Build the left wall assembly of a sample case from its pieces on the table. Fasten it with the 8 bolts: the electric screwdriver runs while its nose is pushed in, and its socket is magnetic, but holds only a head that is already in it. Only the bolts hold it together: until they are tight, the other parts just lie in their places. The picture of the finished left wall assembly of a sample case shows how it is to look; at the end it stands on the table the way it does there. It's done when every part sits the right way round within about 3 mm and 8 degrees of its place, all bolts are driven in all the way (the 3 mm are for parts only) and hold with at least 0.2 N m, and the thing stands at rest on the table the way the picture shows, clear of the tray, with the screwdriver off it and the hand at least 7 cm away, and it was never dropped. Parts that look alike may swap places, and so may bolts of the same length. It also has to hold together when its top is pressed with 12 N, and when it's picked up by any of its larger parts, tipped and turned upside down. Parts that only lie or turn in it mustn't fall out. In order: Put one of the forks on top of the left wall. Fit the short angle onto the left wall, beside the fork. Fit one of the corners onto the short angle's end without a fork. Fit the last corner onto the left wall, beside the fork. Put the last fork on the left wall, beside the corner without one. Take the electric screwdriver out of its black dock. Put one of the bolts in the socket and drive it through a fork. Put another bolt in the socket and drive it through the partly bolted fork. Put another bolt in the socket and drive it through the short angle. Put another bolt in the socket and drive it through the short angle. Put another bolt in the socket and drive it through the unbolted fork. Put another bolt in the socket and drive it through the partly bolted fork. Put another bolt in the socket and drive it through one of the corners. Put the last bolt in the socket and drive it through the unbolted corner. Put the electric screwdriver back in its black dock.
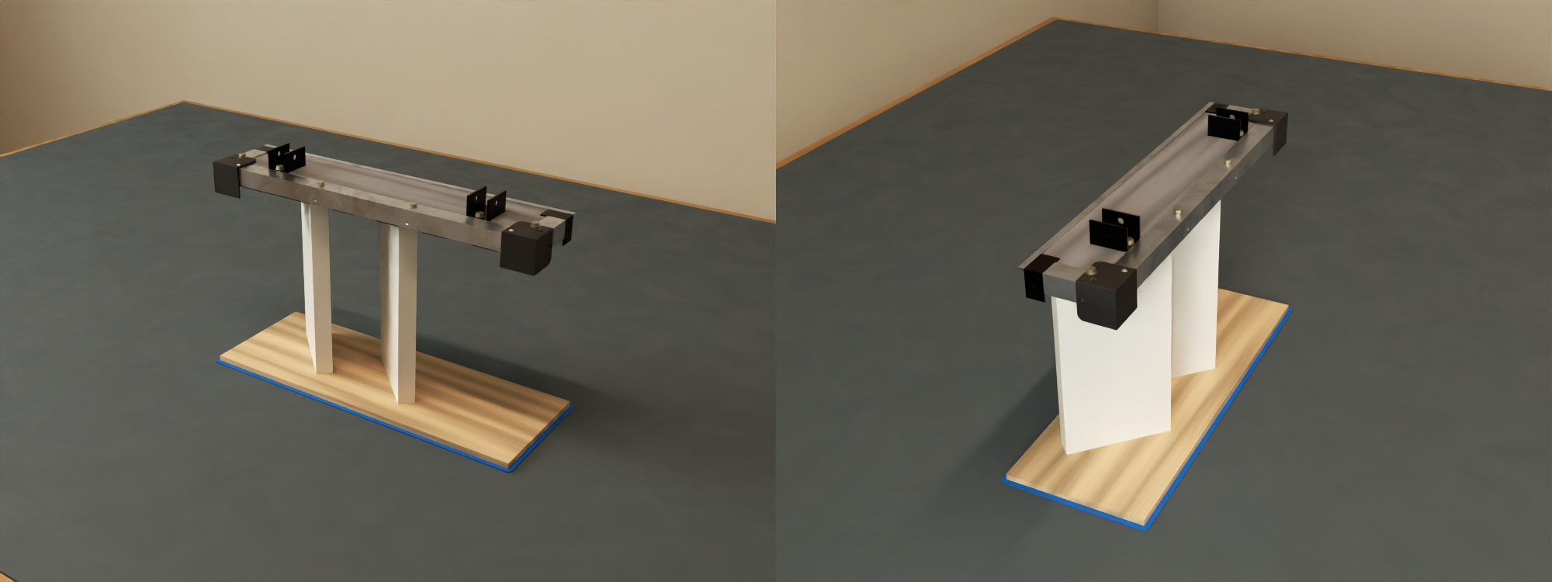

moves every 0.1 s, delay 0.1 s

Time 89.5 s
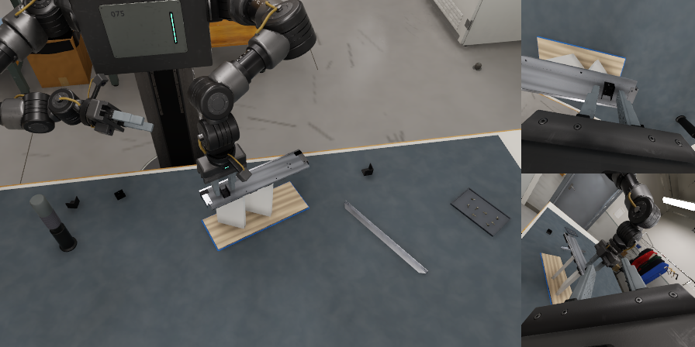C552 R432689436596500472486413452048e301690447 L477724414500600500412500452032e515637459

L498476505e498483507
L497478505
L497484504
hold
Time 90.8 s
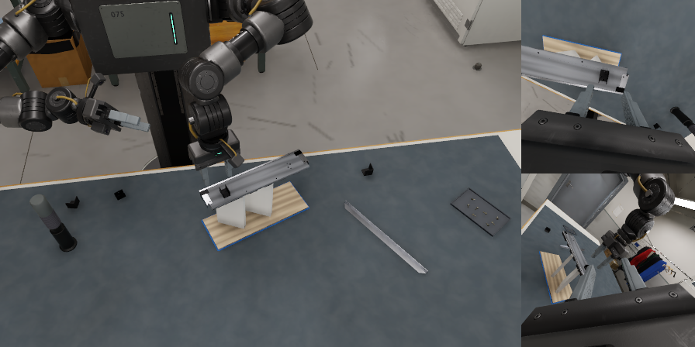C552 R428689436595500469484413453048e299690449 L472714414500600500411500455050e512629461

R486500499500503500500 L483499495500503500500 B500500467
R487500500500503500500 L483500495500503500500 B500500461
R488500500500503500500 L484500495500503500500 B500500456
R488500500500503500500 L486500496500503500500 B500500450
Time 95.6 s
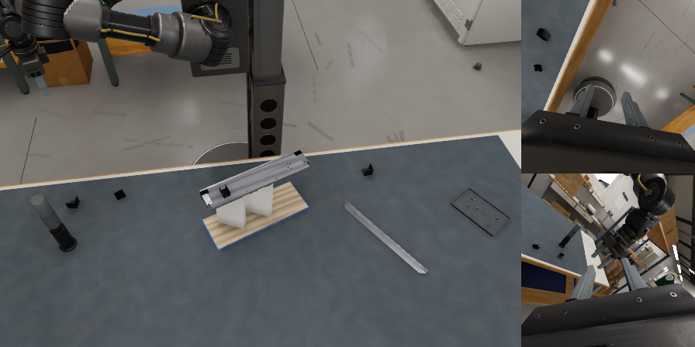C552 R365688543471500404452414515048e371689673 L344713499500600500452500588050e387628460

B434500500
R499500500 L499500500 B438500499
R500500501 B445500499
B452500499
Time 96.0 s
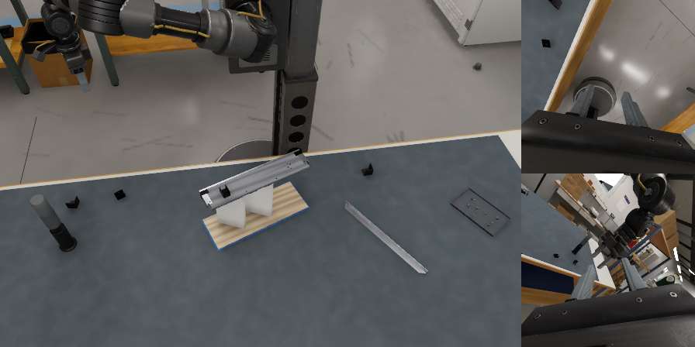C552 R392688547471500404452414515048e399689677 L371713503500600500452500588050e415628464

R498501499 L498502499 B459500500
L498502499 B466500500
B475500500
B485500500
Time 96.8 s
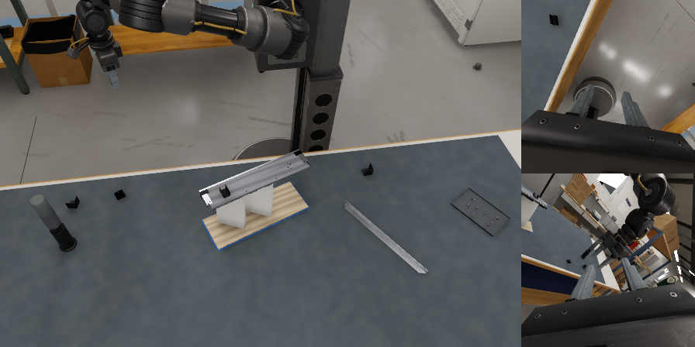C552 R410689549472500404452414514048e420689680 L390714504500600500452500587050e437628467

R505499483500496500500 L511499480501496500500 B500500534
R506499481500496500500 L513499478500495500500 B500500543
R505500482500496500500 L512500479500495500500 B500500551
R504500484500496500500 L511500482500496500500 B500500559
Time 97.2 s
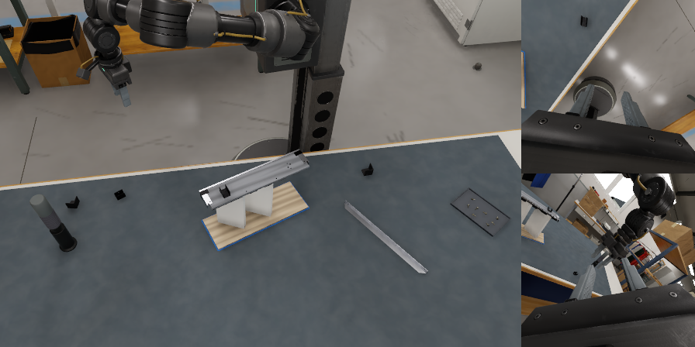C552 R415689530488500401450414506048e408690664 L403713483500600500438500578050e450629453

R506500485500496501500 L512500484500496500500 B500500565
R507499487500496501500e495495487 L513500486500497500500 B500500570
R507499489500497500500 L512499489500497500500 B500500575
R506500491500498500500 L510499491500497500500 B500500579
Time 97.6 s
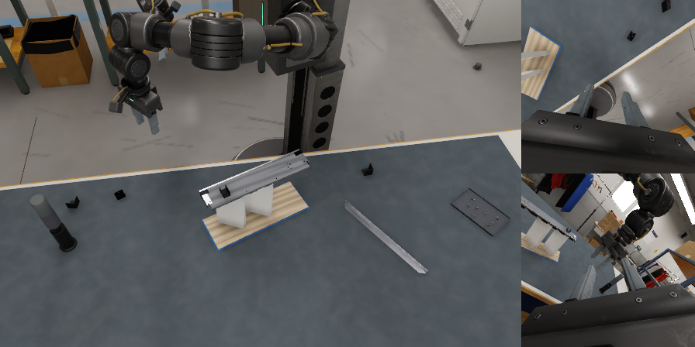C552 R427688504514499401451413494048e390690634 L427714455500600500420500560050e478629435

R506500494500498500500 L508500494 B500500581
R504499496500498500500 L507499496500499500500 B500500583
R503499497 L506499497500499500500 B500500583
B500500582
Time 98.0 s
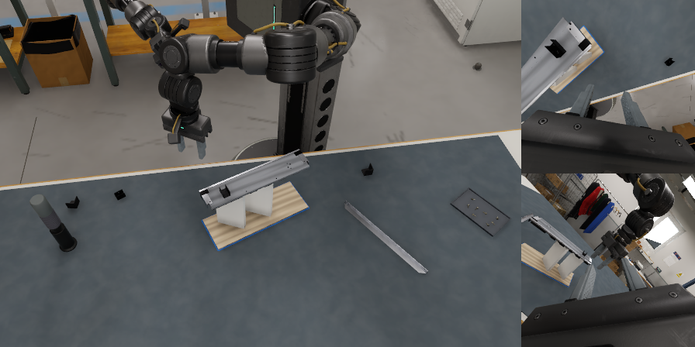C552 R447688481539499408454414481048e378689597 L460713434500600500407500537050e515629426

B500500581
R499500502 L498500502 B500500576
R496500504500501500500 L494500503500501500500 B500500572
R493500505500502500500 L491500503500502500500e490496504 B500500566
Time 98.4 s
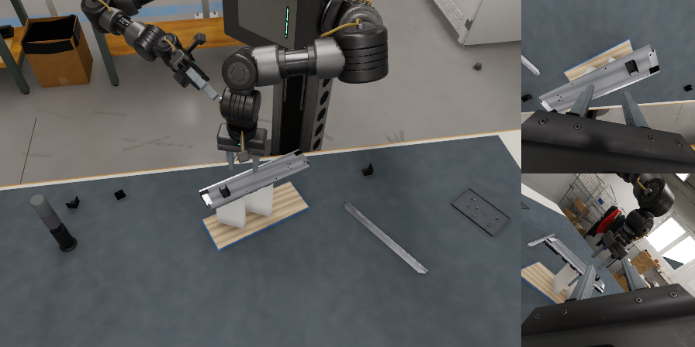C552 R470689465560499420460413470048e375689561 L493714422500600500401500514050e549629427

R491500505500502500500 L488499503500502500500 B500500561
R490500505500503500500 L486499503500503500500 B500500554
R489499505500503500500 L484500503500503500500 B500500546
R487499506500503500500 L482500502500504500500 B500500537
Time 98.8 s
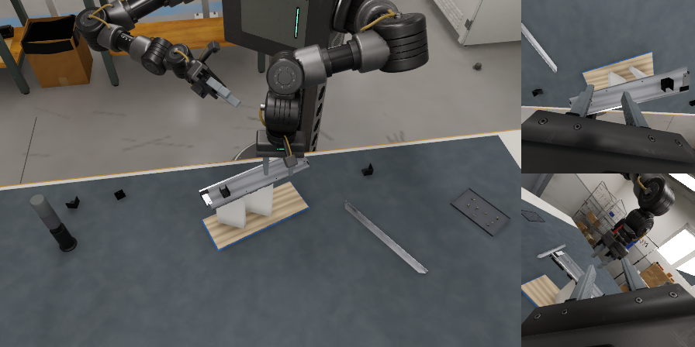C552 R484689459570500429464413465048e377689537 L513713419499600501400499501050e569628435

R484500506500504500500 L479500502499504500500 B500500528
R483500507500505500500 L477500502499504500500 B500500518
R482500507500505500500 L476499503500504499500
R483500507500504500500 L476499502500504500500
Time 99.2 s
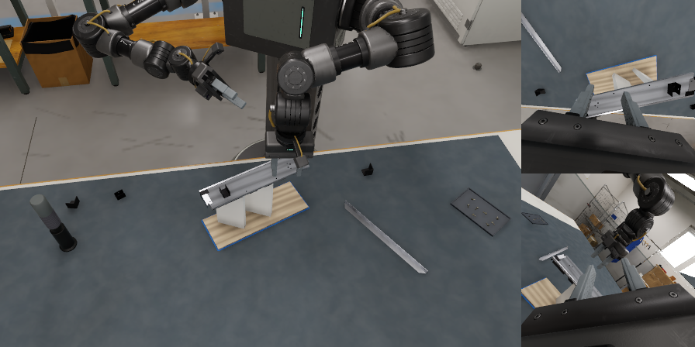C552 R486688458571500430465413464048e377690530 L516714419499600500400499498050e573628439

R485500506500504500500 L480500502500504500500
R491500503 L488500501500503500500
R497500501 L495500501
R500500500 L499500500
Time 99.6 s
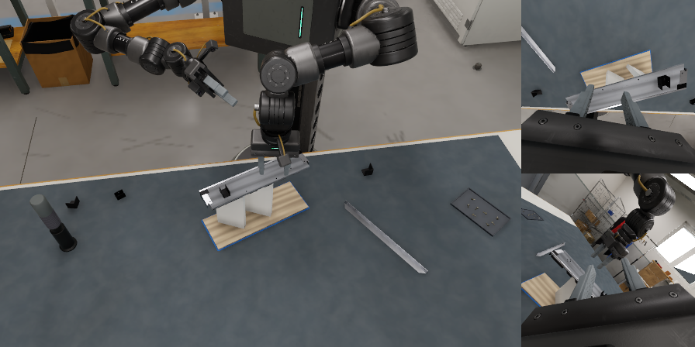C552 R481688460568500427463413466048e374690535 L509713420500600500400500503050e565628440

hold
hold
hold
hold
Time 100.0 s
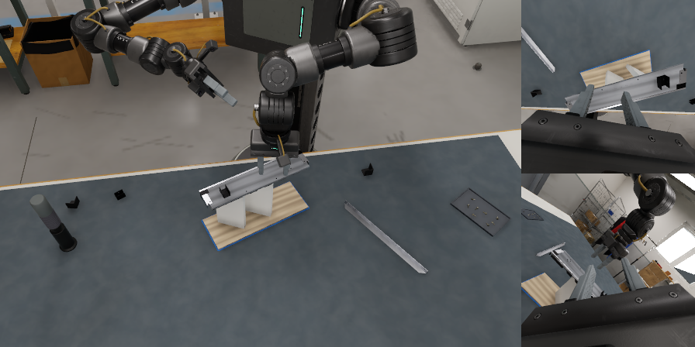C552 R481689460568500427463413466048e374690535 L508713420500600500400500503050e565628440

hold
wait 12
L505503498500498503500
L512507495500495508500
L522511490500491514500
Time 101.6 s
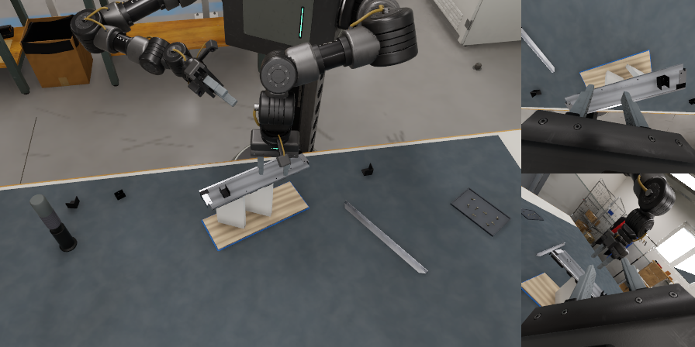C552 R480689460568500427463413466048e374690535 L509714420499600500400499503050e566629440

L530513486499488518500
L537516483499485521500
L540517482500484522500
L543519482500483520500
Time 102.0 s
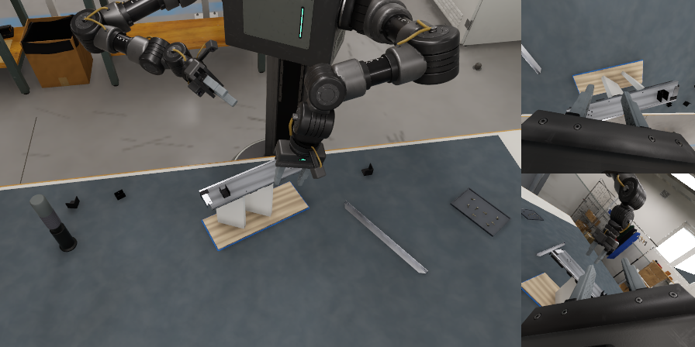C552 R481689460568500427463413466048e374690536 L522720414472596496405472484050e602642438

L545520484501483515500e568531518
L547522485502483509500
L548523486504484504500
L550524487505485498500
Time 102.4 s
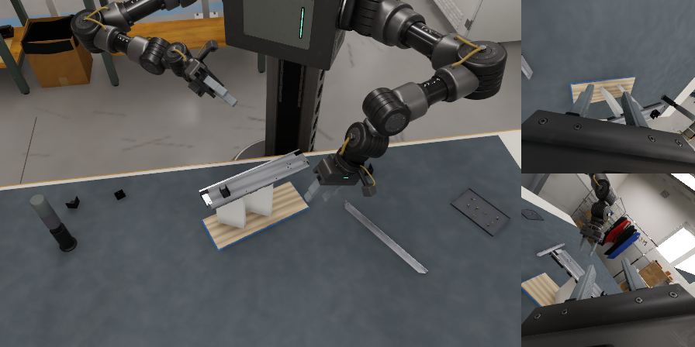C552 R481689460568500427463413466048e374690535 L538727408457590490417456465050e621651443

L553525488506485494500
L553525491506488491500e512504507
L552524492506490490500
L552523492505492488500
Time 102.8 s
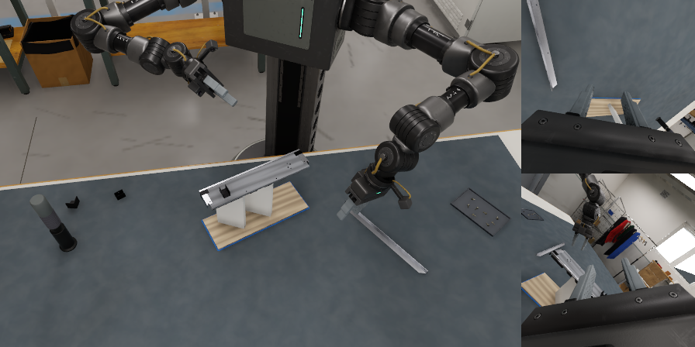C552 R481689460568500427463413466048e374690535 L559738403465593489424465446050e631656448

L553524493505494487500
L554523493505497487500
L554523493505498487500e495501496
L550522493504499487500
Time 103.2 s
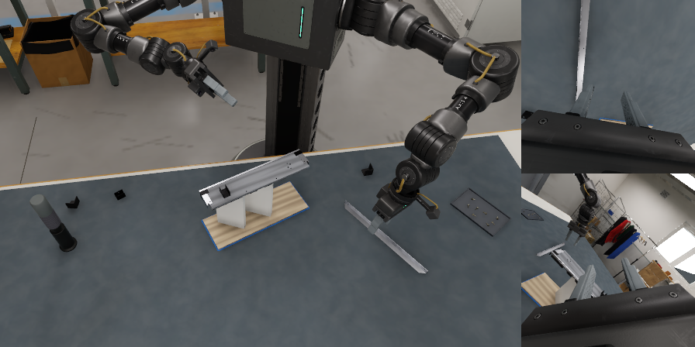C552 R481689460568500427463413466048e374690536 L581747400481598494425481437050e632658448

L543520494503499488500
L533521496503499490500
L521520496502499494500e494514495
L512520498501500496500
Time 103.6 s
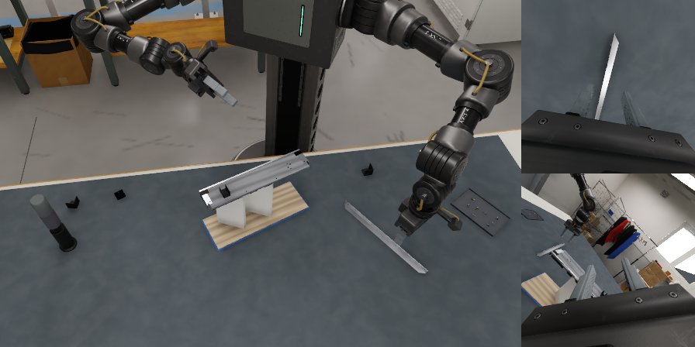C552 R481689460568500427463413466048e374690536 L599756398497600499424497435050e629660446

L505520499
L500514499
hold
L499501500
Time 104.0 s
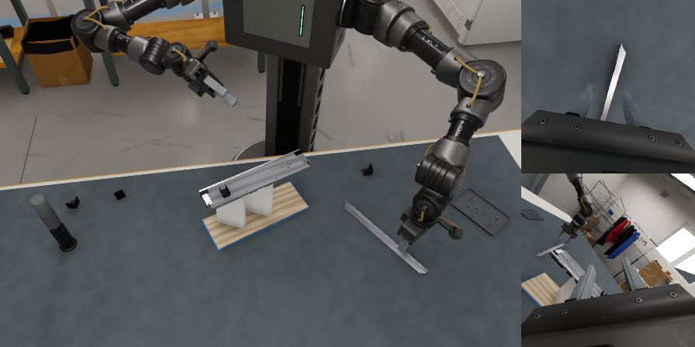C552 R481689460568500427463413466048e374690536 L602764397500600500424500435050e627665445

hold
hold
hold
hold
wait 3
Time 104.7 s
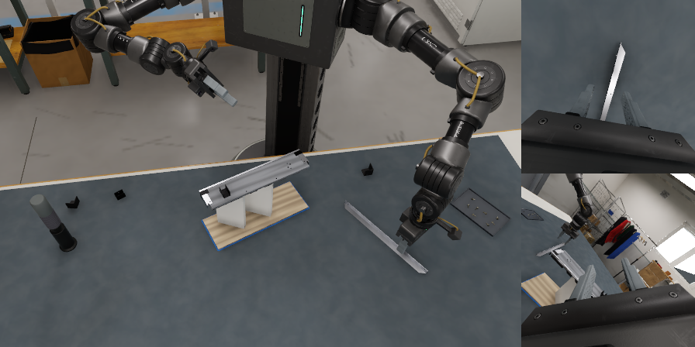C552 R481689460568500427463413466048e374690536 L602764397500600500424500435050e627665444

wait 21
L496500505
L490501512500500500493
L483502520
L478502525
L474502530
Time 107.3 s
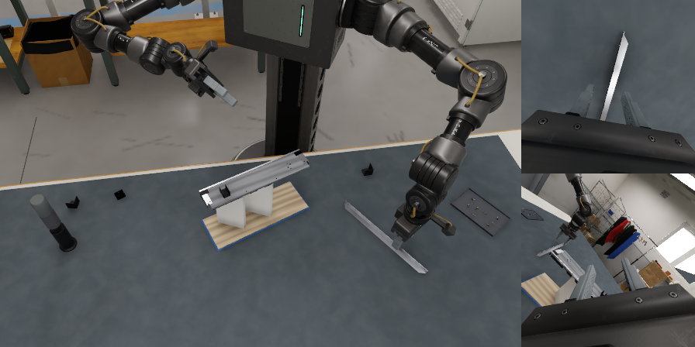C552 R481689460568500427463413466048e374690536 L598764401500600500424500435049e628665445

L472503535500500501493
L471503536
L471503535500501500493e496500497
L473503532
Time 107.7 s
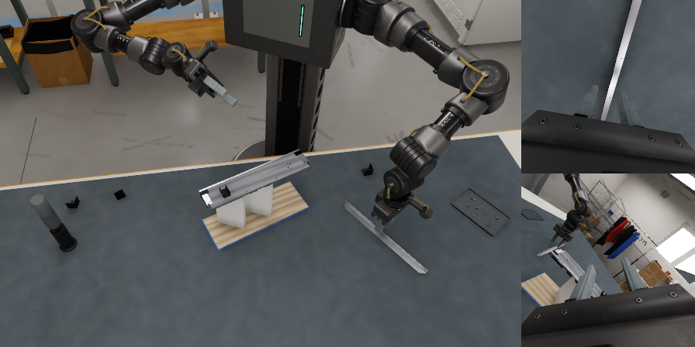C552 R481689460568500427463413466048e374690536 L587766415500600499424500435036e630666446

L475502528501500500492
L481503521
L486505516
L491510510
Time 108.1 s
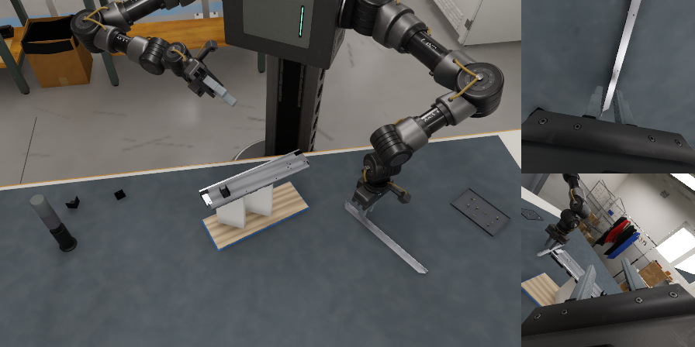C552 R481689460568500427463413466048e374690536 L577767426500600500424500435021e626667444

L494514506
L498516502
L500515501
L501511501
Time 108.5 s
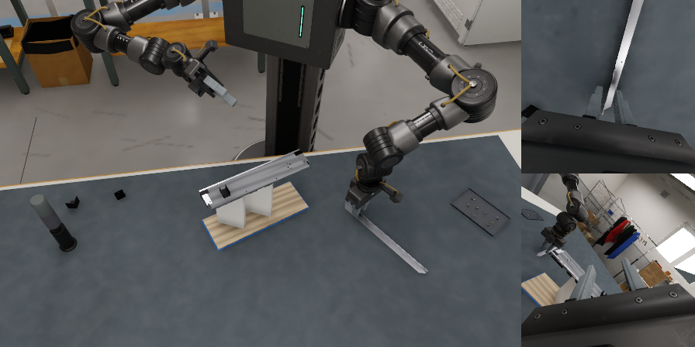C552 R481689460568500427463413466048e374690536 L574772429500600500424500435021e624670443

hold
hold
L500499500499500500493
hold
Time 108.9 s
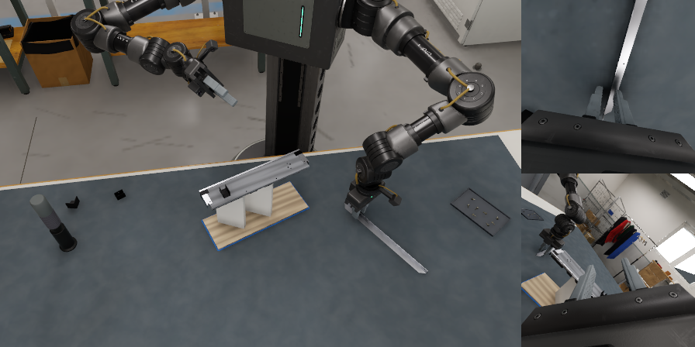C552 R481689460568500427463413466048e374690536 L574775429500600500424500435021e623672443

L500500500
L500500500501500500494
hold
L500500500500500500497
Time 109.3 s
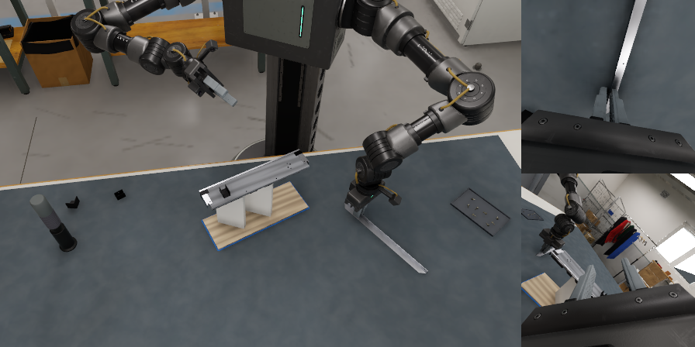C552 R481689460568500427463413466048e374690536 L574774429500600500424500435006e623672443

hold
hold
hold
hold
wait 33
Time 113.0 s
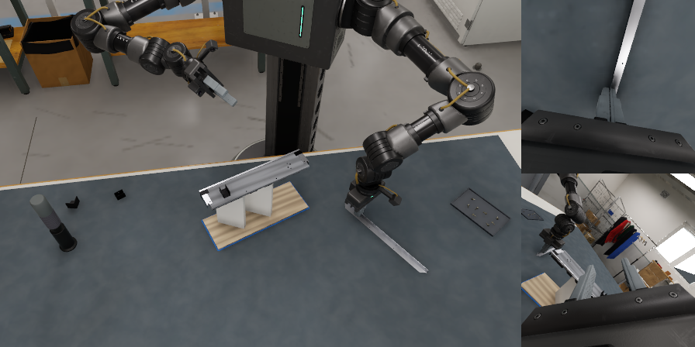C552 R481689460568500427463413466048e374690536 L574774429500600500424500435000e624672443

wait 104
R500500500500500500497 L500499500
R502498497501497502500 L500492500
R505496493503492505500 L500483500
R509494488506487509497 L495475499501495501500
R511494485508483512500 L489470499502488502500e498482498
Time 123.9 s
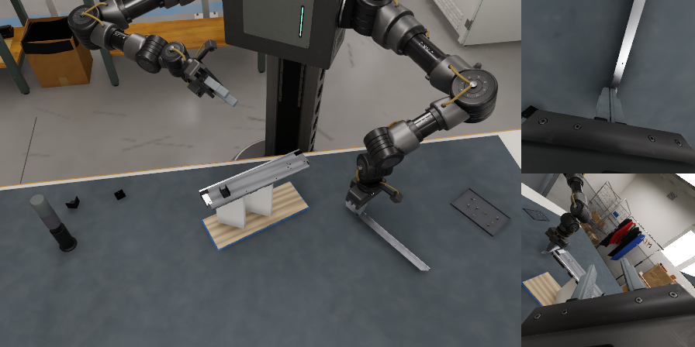C552 R482688458573505432470413462042e374685534 L574770429500600500424500435000e624670443

R511493482510480515497 L481467497503479502500
R509492481511477516500 L474465497505473502500
R508492481512475518497 L468464497506468503500
R508490481512475518500 L466462497506466504500
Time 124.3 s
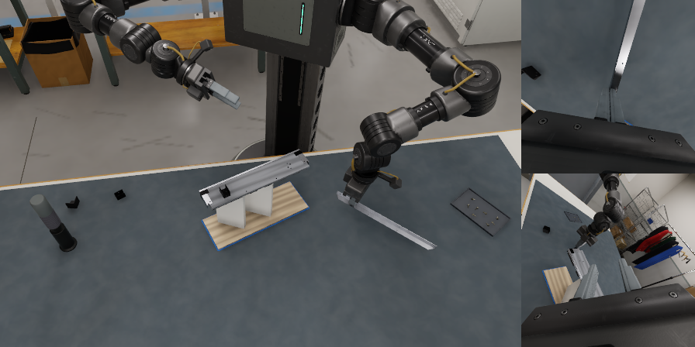C552 R486685451586529458502416446036e378665524 L566756428496600504448502415000e622663442

R508490483512476517500 L466462497507465504500
R508491486511479516500 L467462497508465504500e488484496
R508492488509482513500 L466463496508466505500
R507495491507486510500 L467466497509466506500
